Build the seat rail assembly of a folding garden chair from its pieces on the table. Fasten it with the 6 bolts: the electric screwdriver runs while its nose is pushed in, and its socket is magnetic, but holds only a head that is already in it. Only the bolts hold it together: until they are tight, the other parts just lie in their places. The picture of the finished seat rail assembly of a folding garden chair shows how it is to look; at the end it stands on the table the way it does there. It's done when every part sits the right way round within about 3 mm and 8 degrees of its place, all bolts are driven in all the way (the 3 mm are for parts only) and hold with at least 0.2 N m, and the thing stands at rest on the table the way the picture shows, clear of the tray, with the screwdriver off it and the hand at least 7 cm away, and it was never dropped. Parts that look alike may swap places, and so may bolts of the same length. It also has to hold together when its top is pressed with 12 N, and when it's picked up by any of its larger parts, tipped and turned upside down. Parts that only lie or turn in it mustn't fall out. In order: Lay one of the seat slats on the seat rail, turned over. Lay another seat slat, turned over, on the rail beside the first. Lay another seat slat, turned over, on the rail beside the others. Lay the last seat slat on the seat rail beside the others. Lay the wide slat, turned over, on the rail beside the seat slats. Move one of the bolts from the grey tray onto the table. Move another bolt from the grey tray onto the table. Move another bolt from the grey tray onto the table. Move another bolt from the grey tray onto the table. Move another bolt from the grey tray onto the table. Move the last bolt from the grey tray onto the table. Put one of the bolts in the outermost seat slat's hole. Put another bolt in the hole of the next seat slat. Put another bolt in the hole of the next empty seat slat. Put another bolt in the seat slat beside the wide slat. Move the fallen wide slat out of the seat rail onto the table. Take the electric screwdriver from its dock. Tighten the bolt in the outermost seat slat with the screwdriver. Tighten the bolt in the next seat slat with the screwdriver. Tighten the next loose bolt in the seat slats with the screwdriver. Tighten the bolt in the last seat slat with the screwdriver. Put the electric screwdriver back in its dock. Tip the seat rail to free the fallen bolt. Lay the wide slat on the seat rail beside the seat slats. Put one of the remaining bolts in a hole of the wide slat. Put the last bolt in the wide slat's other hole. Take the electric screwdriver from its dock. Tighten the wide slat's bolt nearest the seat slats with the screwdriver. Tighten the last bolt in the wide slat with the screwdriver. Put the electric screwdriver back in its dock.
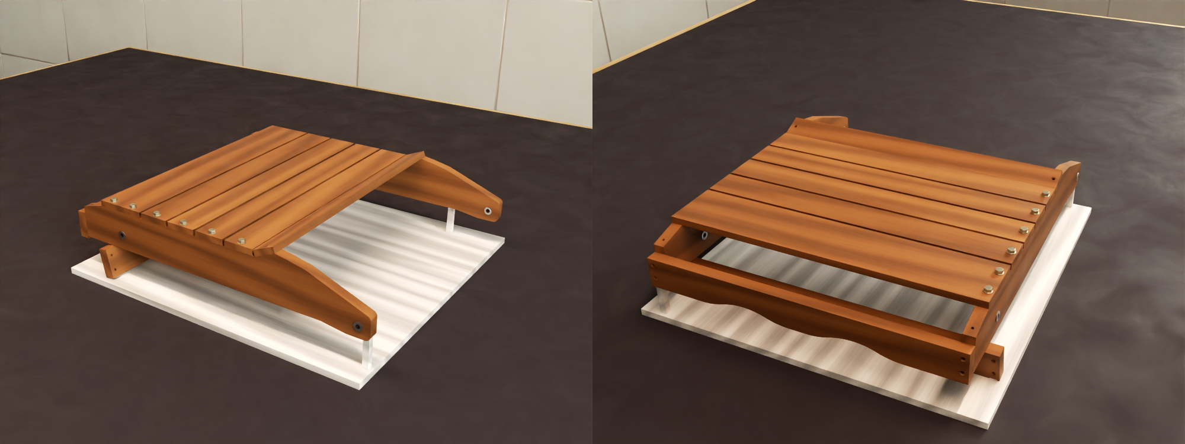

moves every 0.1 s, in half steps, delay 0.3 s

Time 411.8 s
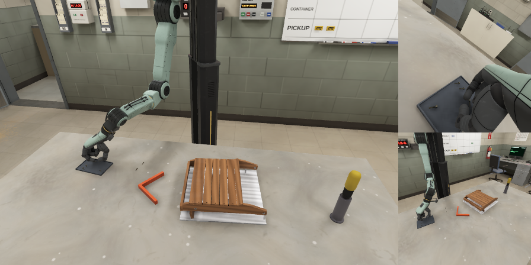C532 R373689487498599488400497497004t522540628i524573630m508552589r486548579e443631574

R493498499499498502500
hold
hold
hold
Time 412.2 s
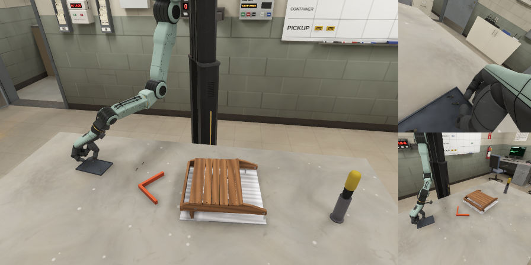C532 R361688487497599485401495487004t522540628i524573630m508552589r486548579e439630574

hold
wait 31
R501502498t500501500
R501506493500498500500t500502500i500498500
R501512486500494500500t500501500i500499500
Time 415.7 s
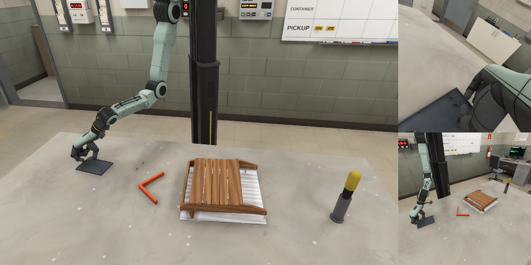C532 R360688487497599485401494487004t522540628i524573630m508552589r486548579e439630575

R502518484500494500500
R504520485500494500500i500501500
R502516491t500500501
R500512497
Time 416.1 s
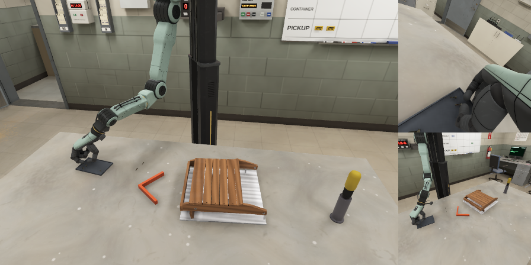C532 R360690486497599485401495485002t522541628i524571630m508552589r486548579e439629574

hold
hold
Rt500499500
hold
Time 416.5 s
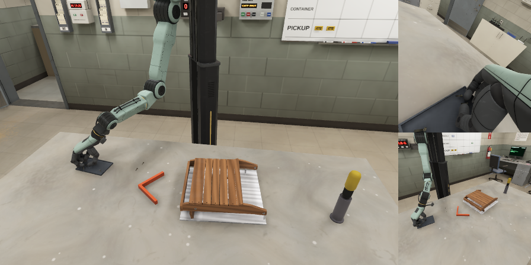C532 R361693483497599485402495482002t522541629i524572630m508552589r486548579e438629572

hold
Rt499503500i500497500
Rt499504500i500495500
hold
Rt500503501i500495500
Rt500503501i500495500
Ri500495500
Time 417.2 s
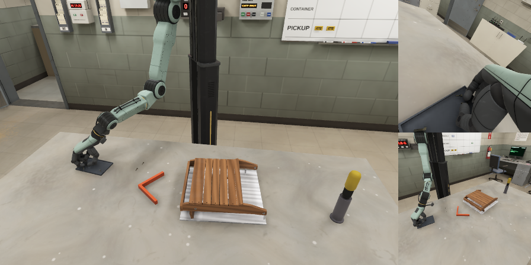C532 R361694484497599485402495482000t522543628i524570631m508552589r486548579e438629572

Rt500504500
Rt500500499i500499499
Rt501502498i501497498m500500498r500500498
Rt501503498i501496498m500500496r500500496
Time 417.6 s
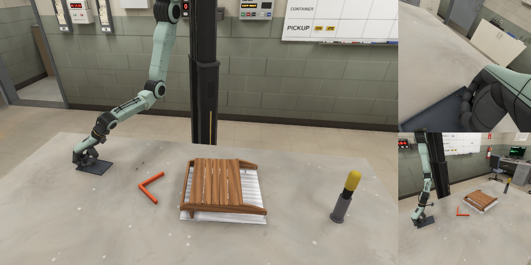C532 R361694484497599485402495482000t522547629i525564631m508552589r486548579e438629572

hold
Rm500500496r500500496
R500490500m500500496r500500497
R500480500m500500496r500500497
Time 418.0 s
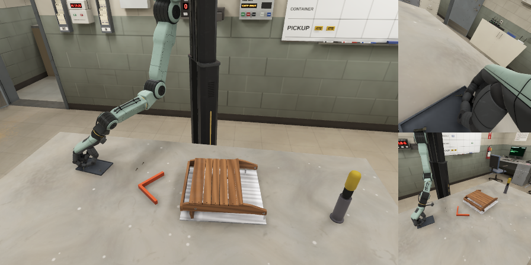C532 R361694484497599485402495482000t522547628i525563630m508552587r486548577e438629572

R500476500m500500496r500501497
R500480500
R500488500m500501497r500501498
Rr500501498
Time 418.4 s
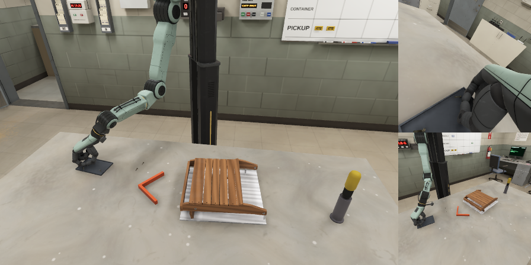C532 R361691484497599485402494482000t522547628i525563631m508552582r487548573e438629573

Rr500502498
hold
hold
hold
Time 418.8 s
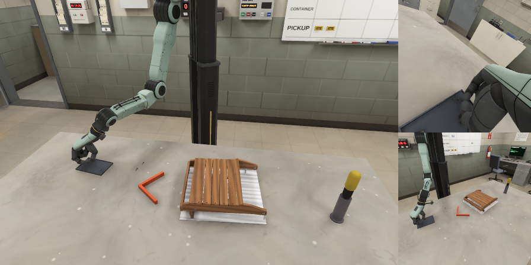C532 R361689484497599485402495482000t522547628i525563631m508553578r486550569e438629573

R510500500500502500500
R527500501501508498500
R554500502502516497500
R582500504505524497500
R597502503508530496500
